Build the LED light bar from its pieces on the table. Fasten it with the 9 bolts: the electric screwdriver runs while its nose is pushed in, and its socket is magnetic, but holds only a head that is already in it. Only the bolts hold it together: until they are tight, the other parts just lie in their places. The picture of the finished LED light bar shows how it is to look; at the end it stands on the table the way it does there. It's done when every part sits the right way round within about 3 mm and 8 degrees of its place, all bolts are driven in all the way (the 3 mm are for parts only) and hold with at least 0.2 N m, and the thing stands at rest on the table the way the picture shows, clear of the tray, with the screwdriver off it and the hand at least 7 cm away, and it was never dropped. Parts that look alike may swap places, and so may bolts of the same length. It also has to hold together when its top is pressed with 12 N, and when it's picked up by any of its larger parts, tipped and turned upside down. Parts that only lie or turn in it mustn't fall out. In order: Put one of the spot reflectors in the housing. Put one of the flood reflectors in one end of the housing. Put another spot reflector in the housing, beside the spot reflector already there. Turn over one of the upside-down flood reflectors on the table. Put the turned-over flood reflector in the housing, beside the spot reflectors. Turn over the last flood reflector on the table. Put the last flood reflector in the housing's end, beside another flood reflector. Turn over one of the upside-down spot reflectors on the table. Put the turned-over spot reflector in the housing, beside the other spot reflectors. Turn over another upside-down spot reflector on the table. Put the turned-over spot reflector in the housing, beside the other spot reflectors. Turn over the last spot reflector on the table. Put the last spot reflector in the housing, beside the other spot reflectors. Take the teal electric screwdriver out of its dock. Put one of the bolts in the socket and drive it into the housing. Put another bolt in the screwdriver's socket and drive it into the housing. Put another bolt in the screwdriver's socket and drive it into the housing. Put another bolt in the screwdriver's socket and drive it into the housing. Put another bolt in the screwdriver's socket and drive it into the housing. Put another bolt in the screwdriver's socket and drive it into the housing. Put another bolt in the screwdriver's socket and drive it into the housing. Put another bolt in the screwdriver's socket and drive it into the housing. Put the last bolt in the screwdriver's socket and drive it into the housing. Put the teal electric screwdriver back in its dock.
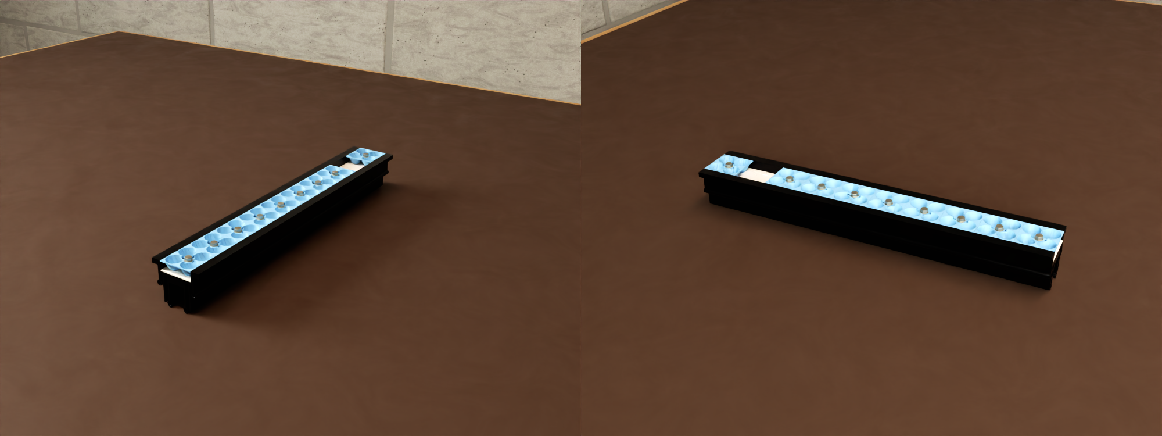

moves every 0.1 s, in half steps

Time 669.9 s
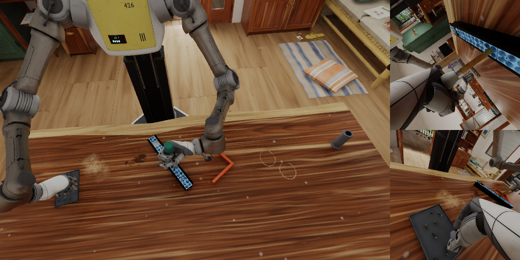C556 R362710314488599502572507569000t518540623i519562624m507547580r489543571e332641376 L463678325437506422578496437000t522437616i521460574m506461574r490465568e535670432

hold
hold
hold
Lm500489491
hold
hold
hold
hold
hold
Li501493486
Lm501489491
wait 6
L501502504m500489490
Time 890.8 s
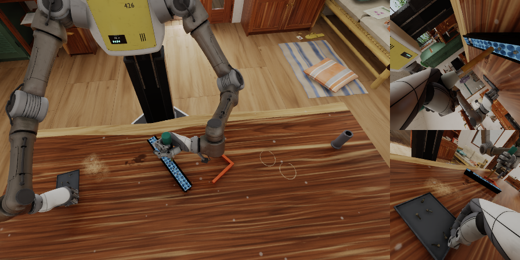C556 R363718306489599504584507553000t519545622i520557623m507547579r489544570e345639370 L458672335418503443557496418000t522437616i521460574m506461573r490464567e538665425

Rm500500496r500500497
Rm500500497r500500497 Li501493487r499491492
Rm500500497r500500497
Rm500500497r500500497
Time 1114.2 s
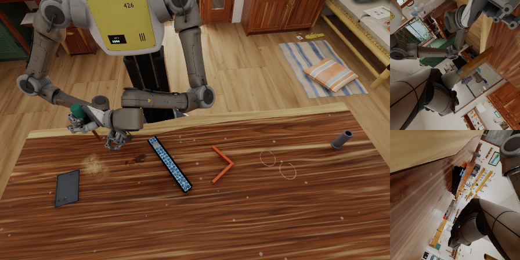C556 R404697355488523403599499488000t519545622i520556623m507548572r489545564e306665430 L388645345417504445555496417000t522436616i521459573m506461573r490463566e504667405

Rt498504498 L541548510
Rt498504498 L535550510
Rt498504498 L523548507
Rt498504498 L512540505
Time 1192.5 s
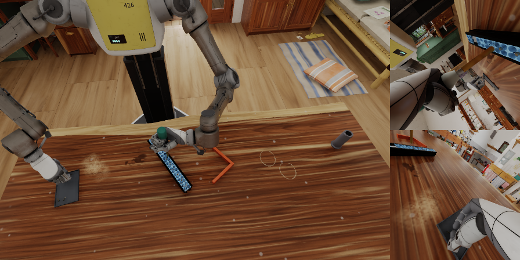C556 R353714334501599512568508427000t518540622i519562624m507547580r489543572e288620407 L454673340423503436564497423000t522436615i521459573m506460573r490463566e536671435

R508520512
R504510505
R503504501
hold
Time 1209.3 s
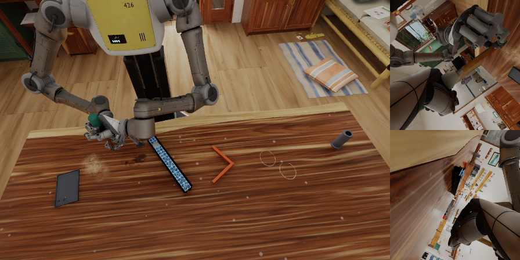C556 R404697355489522403599499488000t519545622i520556623m507548572r489545564e307667436 L394659347417503444555496417000t522436616i522459573m506460572r490463566e509672414

hold
Li500494489
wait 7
Lm500490492
L498500501501498497500
L495502497501494496500
R501496502 L492502494499492496500
L492502496499490496500
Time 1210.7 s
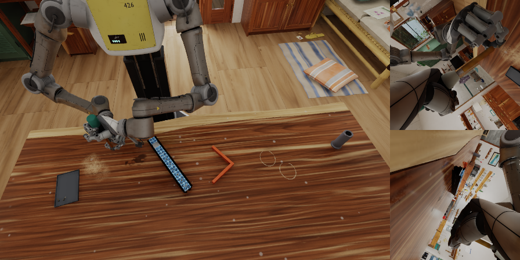C556 R404697355489522403599499488000t519545622i520556623m507548572r489545564e307667436 L392660346419504442558495419000t522436616i522459573m506460573r490463566e508673414

R500494500 L493502498
R503494501
L501498502499498498500
L503496503
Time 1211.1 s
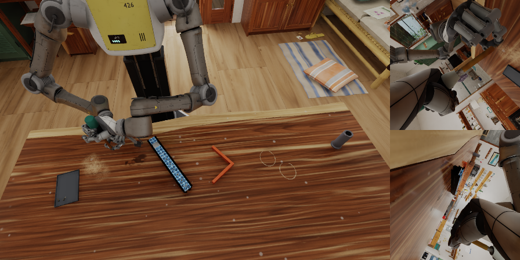C556 R404696355489522403599498488000t519545622i520556623m507548572r489545564e307667436 L391660345421505439561494421000t522436616i522459573m506460573r490463566e507673415

R501498502 L503496503
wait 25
Li501494489
hold
hold
hold
hold
hold
hold
Li500494489
Lr499492493
hold
hold
hold
hold
hold
hold
hold
hold
hold
hold
hold
hold
hold
hold
hold
hold
hold
hold
hold
hold
R501496502 Lm500490491
R503492503
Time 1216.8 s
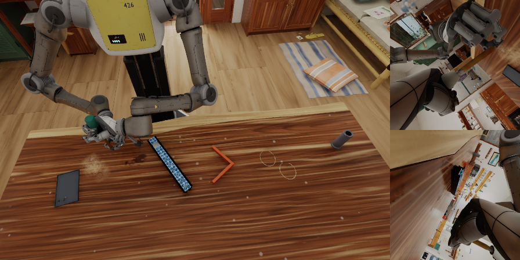C556 R404696355489522403599498488000t519545622i520556623m507548572r489545564e307667436 L392660345421505439561493421000t522436616i522459573m506460573r490463566e507673415

R503490503
R503490503
R503492501
R503494501
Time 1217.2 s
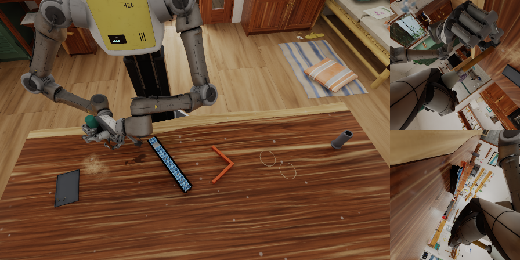C556 R404695355489522403599499488000t519545622i520556623m507548572r489545564e307667436 L392660345421504439561493421000t522436616i522459573m506460572r490463566e507673415

hold
R501496504500496500500
R501496504500494500500
R503496501e494492489
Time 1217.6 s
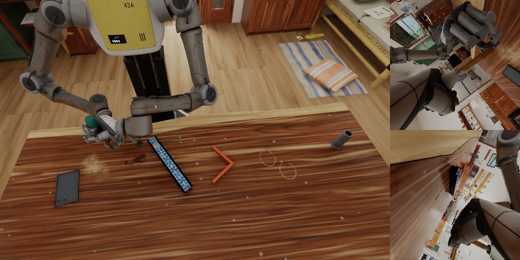C556 R404694355490522403599498490000t519545622i520556623m507548572r489545564e306666435 L392660345421505439561493421000t522436616i522459573m506460572r490463566e507673415

R503496501500502500500
R503496501500508500500
R503496501500510500500
Lm500490492
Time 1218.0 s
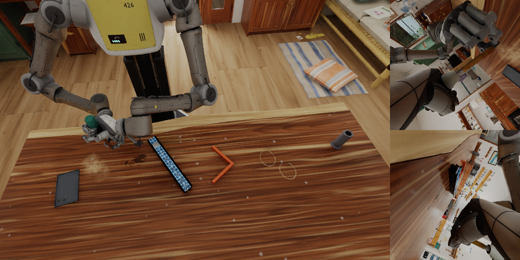C556 R404694355487523403599498486000t519545622i520556623m507548572r489545564e307667435 L392660345421505439561493421000t522436616i522459573m506460572r490463566e507673415

R501496502
R499496503498496501500
Li501494489
R501498502500498500500
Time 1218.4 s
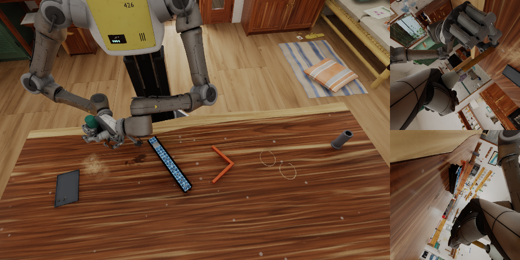C556 R404694355488522403599498487000t519545622i520556623m507548572r489545564e307667435 L391660345421505439561493421000t522436616i522459573m506460573r490463566e507673415

R501500502
R503506501
R503512501
R503516501
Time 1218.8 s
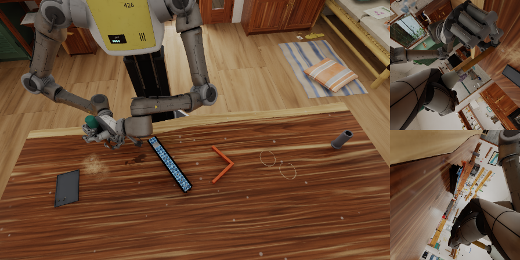C556 R404695355488522403599498487000t519545622i520556623m507548572r489545564e307667435 L392660345421504439561493421000t522436616i522459573m506460573r490463566e507673415

R503514503
hold
R501502502t500503499m500500499
Rt500503499 Li500494489r500492493
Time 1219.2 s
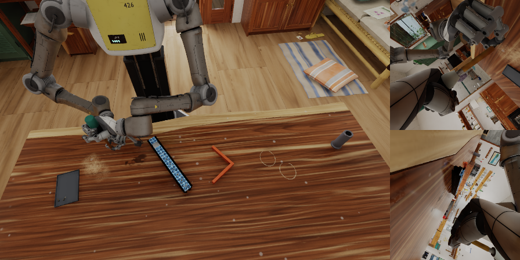C556 R405697355488522403599498487000t519546622i520556623m507548572r489545564e308668436 L392660345421504439561493421000t522436616i522459573m506460573r490463566e507673415

R501498502t500503499
Rt500503499
Rt500503499
Rt500503499
Rt500503499
Rt500503499
Rt500503499 Lr499492493
Rt500503499
Rt500503499
Rt500503499
Rt500503499
hold
Ri500497498
hold
Rt500503499
Rt500503499
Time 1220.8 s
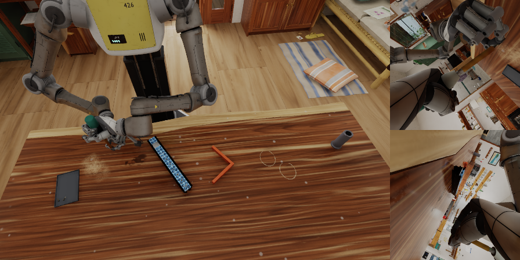C556 R404697355488522403599498487000t519547622i520556624m507548571r489545564e308668436 L392660345421504439561493421000t522436616i522459573m506460573r490463566e507673415

Rt500503499
Rt500503499i501497499
Rt500503499
Rt500503499
Rt500503499
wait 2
Rt500503499m499500501
Rt500503499
Rt500503499
Rt500503499r500500501
Rt500503499
Rt500503499m500500501
Rt500503499
Rt500503499
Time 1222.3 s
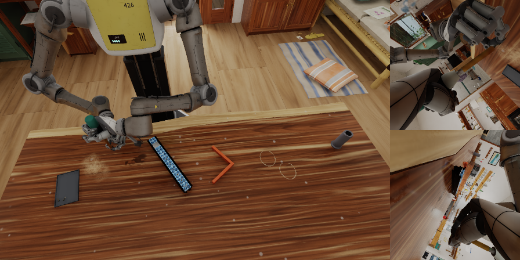C556 R404697355488522403599498487000t519547622i520556624m507548573r489545564e308668436 L392660345421505439561493421000t522436616i522459573m506460573r490463566e507673415

Rt500503499r500499501 Lr499492493
Rm500500501
hold
hold
hold
hold
Lm499490491
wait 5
Lm500490492
hold
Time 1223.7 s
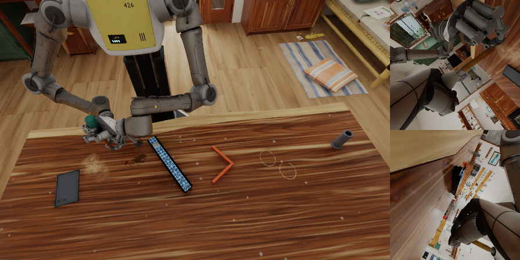C556 R404697355488522403599498487000t519547622i520556624m507548574r489544565e308668436 L392660345421505439561493421000t522436616i522459573m506460573r490463566e507673415

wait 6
Lm501490491
hold
hold
hold
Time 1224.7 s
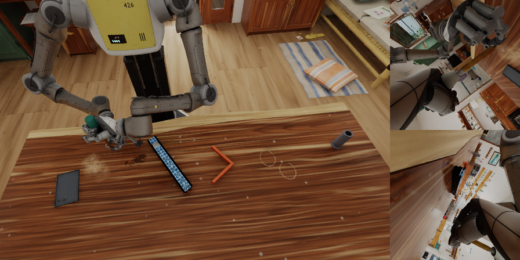C556 R404697355488522403599498487000t519547622i520556624m507548574r489544565e308668436 L392660345421505439561493421000t522436616i522459573m506460572r490463566e507673415

hold
Lm500490492
Li501494489
hold
hold
Lm499490492
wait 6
Li500494489
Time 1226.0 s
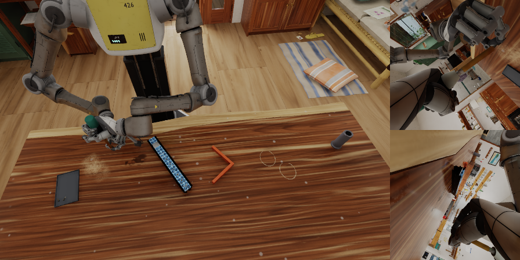C556 R404697355488522403599498487000t519547622i520556624m507548574r489544565e308668436 L392660345421505439561493421000t522436616i522459573m506460573r490463566e507673415

L506494500
L515488495503502501500
L531484486
L554484472503500503500m500490491
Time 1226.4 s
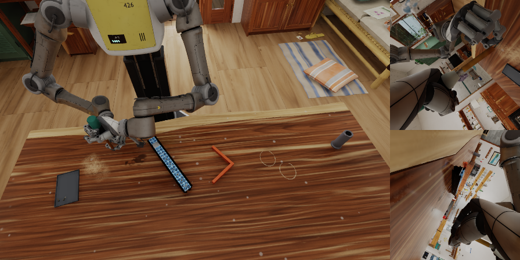C556 R404697355488522403599498487000t519547622i520556624m507548574r489544565e308668436 L396658343421504439560495421000t522436616i522459573m506460573r490463566e509672414

R503500503t500502499m500500501r500500501 L572488462
R502504508t500499499i500500499m500500502r500500503 L583496457
R499506511502504499500t499497500i499502500m500499505r500499505 L588504461
R495508510506510500500t499493500i499506500m500500506r500499505 L593508477
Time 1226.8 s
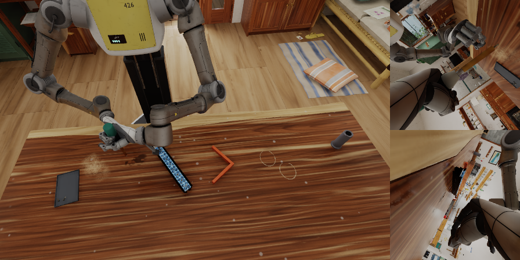C556 R404698356486524404599498485000t519545622i520558624m507547577r489544569e308668437 L413658334421503439561496421000t522436616i522459573m506460572r490463566e517669413

R490506501510518499500m500499504 L594510499
R484502488516526497500m500500502e521518502 L595512520e558498538
R478500478520530496500 L593512536m501490492
R475500474520534496500 L591514542
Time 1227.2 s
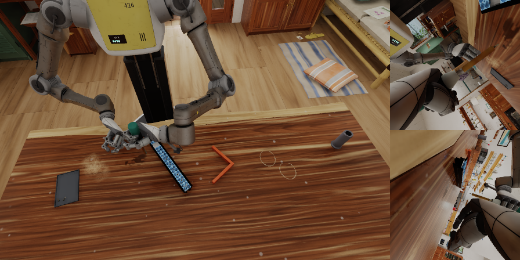C556 R399700353470535411595499468000t518540622i519562624m507547580r489543571e312672438 L433661339421504439561496421000t522436616i522459573m506460572r490463566e528669422

R475502474521536493500 L585518542
R475502474520536491500 L573522540500502500500e541500550
R474502472518534492500 L553528529m500490492r500492493
R473502473518534490500 L529534518
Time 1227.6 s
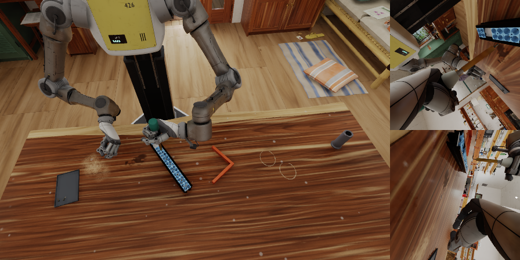C556 R393702348452549427584500445000t518539622i519562624m507547580r489543571e319677437 L447666345421503439561496421000t522436616i522459573m506460573r490463566e537669433

R473500475517534488500 L511534509
R473498475517534488500e538514482 L503524503
R473498473517534486500 L499512503
R472500471516534484500 L499504503m499490492r499492493
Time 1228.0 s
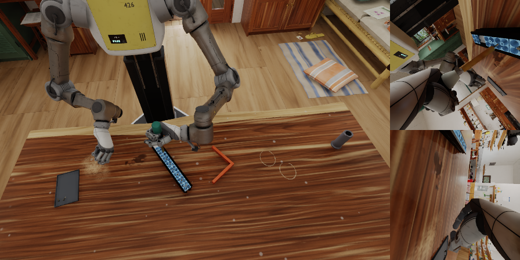C556 R388703344443561444570501429000t518539622i519562624m507547580r489543571e327680435 L448671346420503439560496420000t522436616i522459573m506460573r490463566e536671435

R472500471514534485500
R470498472512534486500
R471500474512534484500
R471500474511534482500
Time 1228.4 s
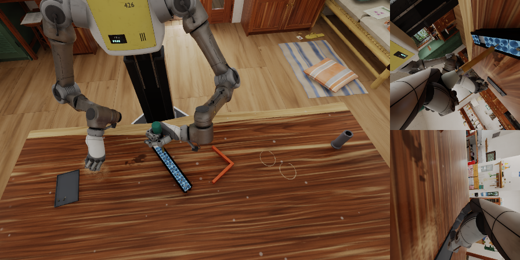C556 R381704339440574468549501413000t518539622i519562624m507547580r489543571e335682431 L448671346420503439560496420000t522436616i522459573m506460573r490463566e536671435

R471500474509534482500
R470500472509534482500
R470500472509534481500
R468498472507534481500e526500471
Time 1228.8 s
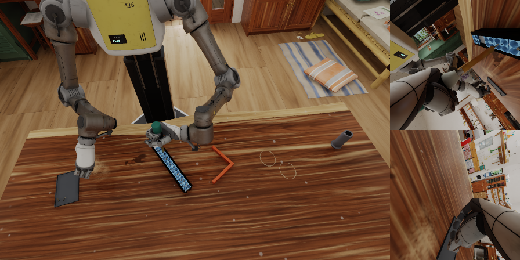C556 R376705334445582486529503404000t518539622i519562624m507547580r489543571e342684427 L448671346420503439560496420000t522436616i522459573m506460573r490463566e536671435

R469498474505534482500
R469498474502534480500
R469496476502534480500
R467498477502532480500
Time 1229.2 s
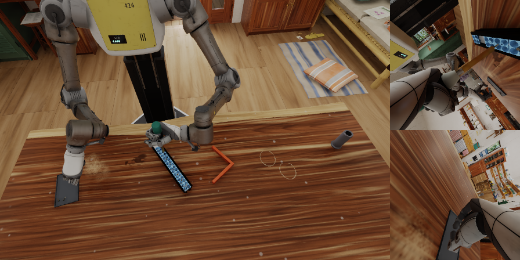C556 R369705329458590503502504400000t518539622i519562624m507547580r489543571e347684423 L448671346420503439560496420000t522436616i522459573m506460573r490463566e536671435

R465498475500532479500 Lm500490491
R465498475498534480500
R467500477498534480500
R468502479496532482500
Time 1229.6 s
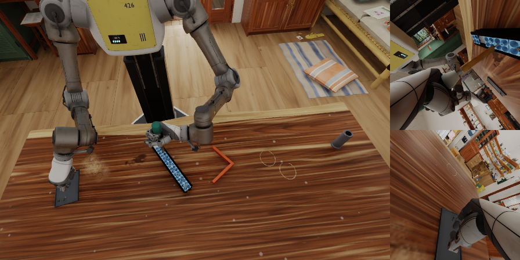C556 R363706323474596511478505403000t518539622i519562624m507547580r489543571e351683419 L448671346420503439560496420000t522436616i522459573m506460572r490463566e536671435

R468502479495532483500
R466504479494534481500
R466504477492534482500
R467504477490534482500
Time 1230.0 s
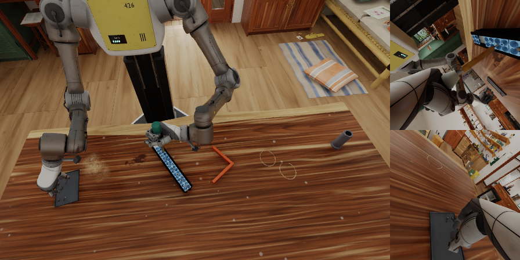C556 R357707318490599511456506411000t518539622i519562624m507547580r489543571e354683416 L448671346420503439560496420000t522436616i522459573m506460572r490463566e536671435

R467506477490534482500e506494486
R468506479490534482500e488492487
R467506481489532485500e478492490 Lm501490492
R469506482487530485500
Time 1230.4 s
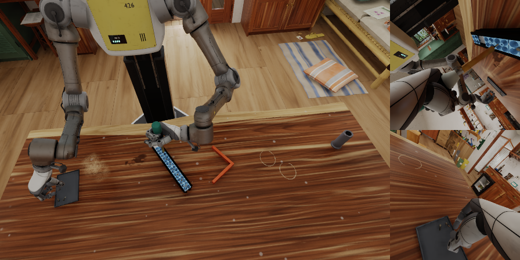C556 R351709313505600504436507423000t518539622i519562624m507547580r489543571e353681414 L448671346420503439560496420000t522436616i522459573m506460572r490463566e536671435

R474506485490526488500
R482502491493520492500 Lm500490492
R490500495494512495500
hold
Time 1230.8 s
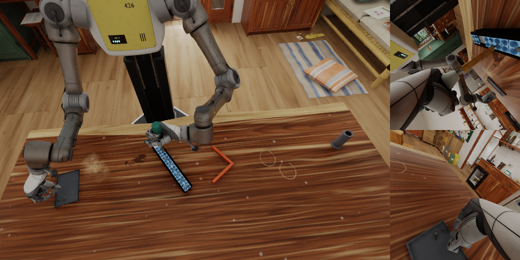C556 R348710311511599499427507432000t518539622i519562624m507547580r489543571e354681413 L448671346420503439560496420000t522436616i522459573m506460573r490463566e536671435

hold
hold
hold
hold
R499498503 Lm499490492
Li501494489
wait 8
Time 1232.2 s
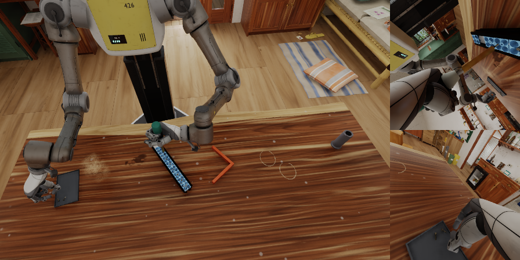C556 R348710311511599499427507432000t518539622i519562624m507547580r489543571e354681413 L448671346420503439560496420000t522436616i522459573m506460573r490463566e536671435

Lm500490492
Lr499492494
hold
Li500494489
hold
Lr499492493
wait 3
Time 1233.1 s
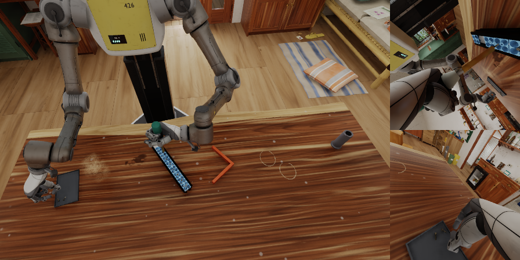C556 R348710311511599499427507432000t518539622i519562624m507547580r489543571e354681413 L448671346420503439560496420000t522436616i522459573m506460573r490463566e536671435

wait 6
Lm501490491
hold
hold
hold
hold
Lm500490491
hold
hold
hold
